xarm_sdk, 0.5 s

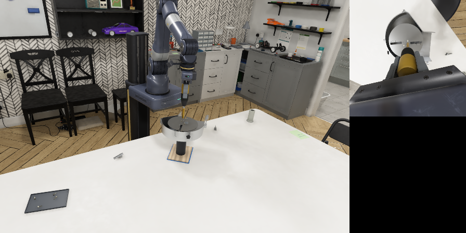R 445 -136 349, -1 -1 -100, -74 68 0, 36. Base. Camera 1184 -895 776, -64 61 -46, 67 74 5
arm.set_servo_cartesian([444.6, -136.4, 348.7, 179.9, -0.6, -132.6])
arm.set_gripper_position(280)
base.move(0.0, 0.0, 0.0)

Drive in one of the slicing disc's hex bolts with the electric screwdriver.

arm.set_servo_cartesian([438.9, -139.6, 339.5, 180.0, -0.6, -132.6])
arm.set_gripper_position(0)
